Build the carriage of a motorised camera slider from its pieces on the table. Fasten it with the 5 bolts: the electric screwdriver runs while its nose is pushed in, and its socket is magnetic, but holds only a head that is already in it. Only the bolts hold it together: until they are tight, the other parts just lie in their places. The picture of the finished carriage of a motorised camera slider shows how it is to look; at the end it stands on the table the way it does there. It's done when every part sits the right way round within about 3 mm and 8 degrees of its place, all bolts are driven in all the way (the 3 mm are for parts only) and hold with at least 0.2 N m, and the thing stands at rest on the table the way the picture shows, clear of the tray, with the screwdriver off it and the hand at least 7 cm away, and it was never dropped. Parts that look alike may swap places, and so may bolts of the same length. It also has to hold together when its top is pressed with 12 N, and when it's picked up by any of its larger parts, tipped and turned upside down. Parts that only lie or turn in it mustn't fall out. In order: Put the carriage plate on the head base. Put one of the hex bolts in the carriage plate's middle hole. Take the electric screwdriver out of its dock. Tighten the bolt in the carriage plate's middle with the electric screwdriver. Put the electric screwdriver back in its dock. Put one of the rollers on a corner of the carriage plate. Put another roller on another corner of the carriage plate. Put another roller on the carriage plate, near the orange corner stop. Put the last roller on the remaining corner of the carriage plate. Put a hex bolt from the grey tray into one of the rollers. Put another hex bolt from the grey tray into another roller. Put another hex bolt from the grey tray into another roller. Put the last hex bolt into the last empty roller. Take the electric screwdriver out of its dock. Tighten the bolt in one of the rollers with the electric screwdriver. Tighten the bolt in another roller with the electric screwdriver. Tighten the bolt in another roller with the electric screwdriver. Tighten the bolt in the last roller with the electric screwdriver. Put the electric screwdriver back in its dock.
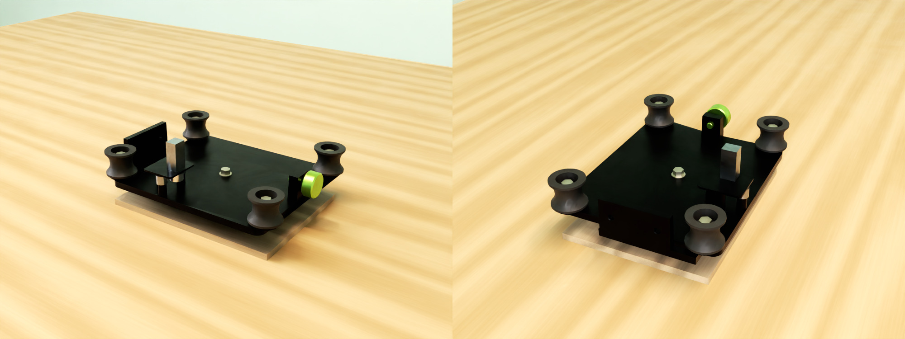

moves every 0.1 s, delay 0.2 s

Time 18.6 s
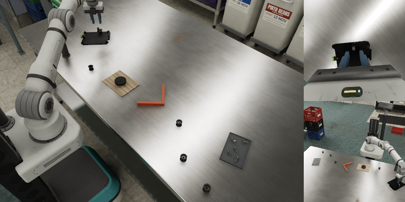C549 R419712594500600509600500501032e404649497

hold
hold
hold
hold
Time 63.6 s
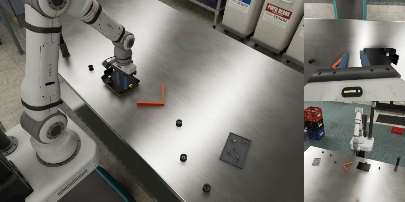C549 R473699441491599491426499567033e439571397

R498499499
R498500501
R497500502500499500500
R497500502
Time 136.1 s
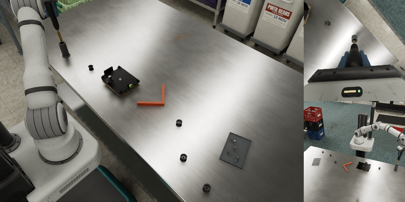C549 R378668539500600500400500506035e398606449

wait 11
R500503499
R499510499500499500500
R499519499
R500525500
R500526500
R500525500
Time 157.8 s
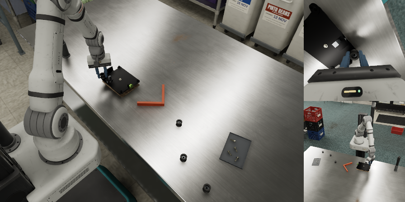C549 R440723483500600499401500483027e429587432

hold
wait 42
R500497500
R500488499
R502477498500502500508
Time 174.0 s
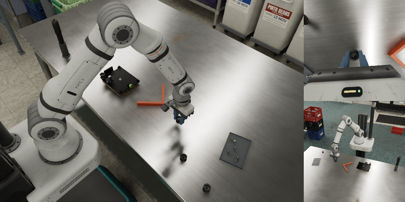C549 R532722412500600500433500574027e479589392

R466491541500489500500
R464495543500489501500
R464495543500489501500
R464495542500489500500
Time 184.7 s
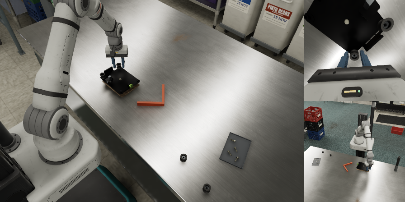C549 R460723501500600500400500500037e440597440

R503471494500504500500
R509466485500508500500
R520474473500511500500
R530488463500512500500
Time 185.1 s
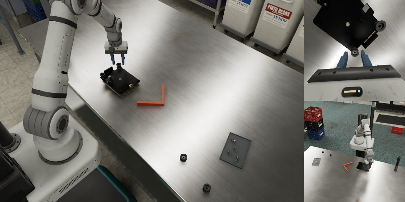C549 R461713498500600500400500506045e439591434

R536499458499513500500
R538501457499512500500
R537501457500512500500
R537502456500512500500
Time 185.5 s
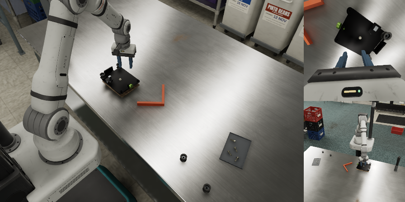C549 R473710484500600500402500522045e443586426

R537502456500511499500
R537502456499511499500
R536502457499512500500
R536502457499512500500
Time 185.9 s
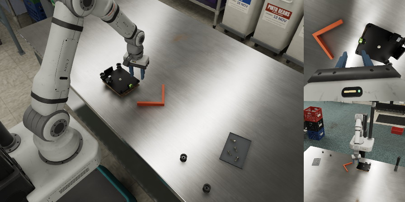C549 R488711465500600501407500538045e450583417

R534502455500512500500
R532501453500512499500
R531501452500512499500
R531502451499512500500
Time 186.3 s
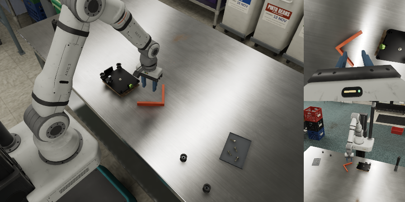C549 R502712446500600500415500553045e458581408

R529503451499512500500
R526503450499511499500
R523502449500511499500
R521502447500512500500
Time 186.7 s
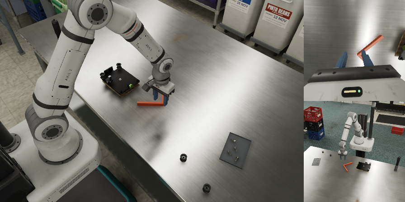C549 R515713426500600500426500567045e464581398

R520501446499512500500
R518501445499512500500
R517500445500512500500
R517501446500512500500
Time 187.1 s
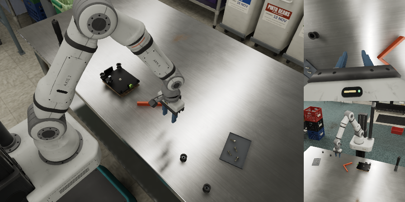C549 R524714400500600500440500580045e470580384

R518501446499511500500
R519502446499511500500
R518509452499512499500
R515519461499512499500
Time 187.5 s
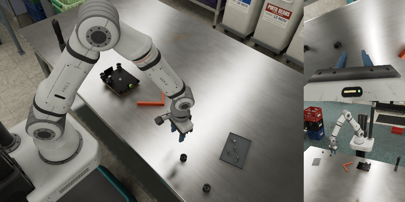C549 R530714380500600500453500588045e473581376

R509523477499509500500
R504521490500506500500
R501513498
hold
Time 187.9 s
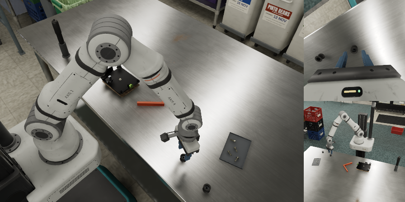C549 R535722366500600500466500594045e480586368

hold
hold
hold
hold
hold
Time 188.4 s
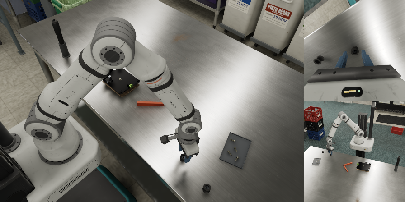C549 R535724366500600500468500595045e482588367

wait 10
R500501500
R500507501
R500514502
R500516502
R500513501
R499510500
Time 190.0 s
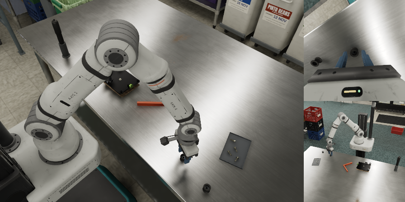C549 R535728367500600500468500595045e485591368

R500507499
R500504499
R500501500
hold
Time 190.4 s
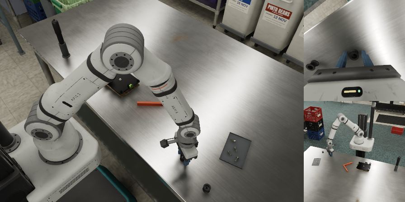C549 R535732367500600500468500595045e487592368

R500500500500500500460
R500500500500500500460
R500500500500500500460
hold
R500500500500500500465
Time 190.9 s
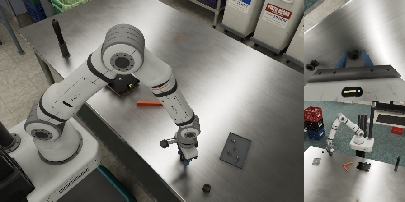C549 R535732367500600500468500595044e487593367

hold
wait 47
R500499500
R499491500
R499480501
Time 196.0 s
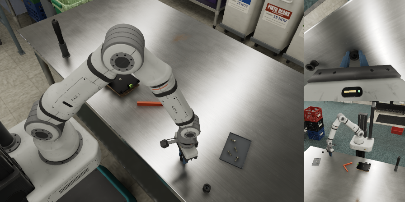C549 R535732367500600500468500595027e487593368

R497470509500496500500
R494465519500492500500
R491473534500489500500
R489485546500489500500
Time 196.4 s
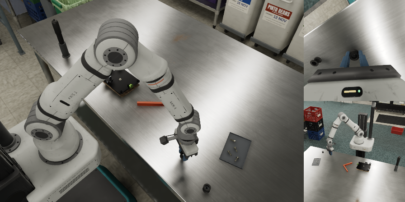C549 R534725368500600500466500594027e482588368

R487494553500489501500
R486496555500490501500
R485496554501490500500
R484496554501489500500
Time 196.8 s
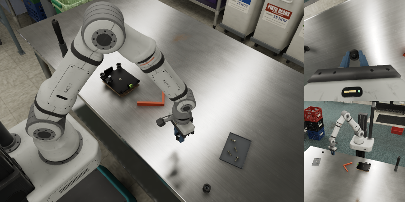C549 R529717388500600500450500586027e474583381

R481497554501489500500
R479498554501490500500
R478497553501490500500
R477496552500489500500
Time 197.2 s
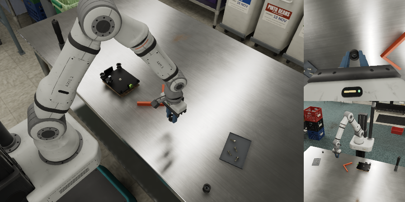C549 R523715411500600500437500578027e469582392

R475496551500489500500
R473496550501489501500
R472496549501489501500
R471496548501490500500
